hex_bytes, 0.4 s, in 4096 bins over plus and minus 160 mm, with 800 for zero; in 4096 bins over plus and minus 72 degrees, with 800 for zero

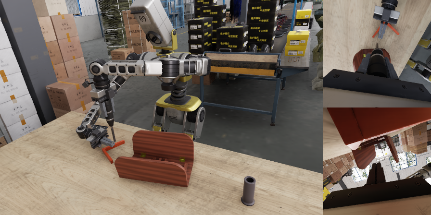R -314 620 917, 85 10 -51, 52 -10 85, 2. L -283 424 886, 0 100 0, 51 0 86, 38. Base. Camera 1462, -4 43 90, 100 10 0

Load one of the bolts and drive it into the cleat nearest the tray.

7BB7968DB7FB770779FFF800800800800800800FFF800800800
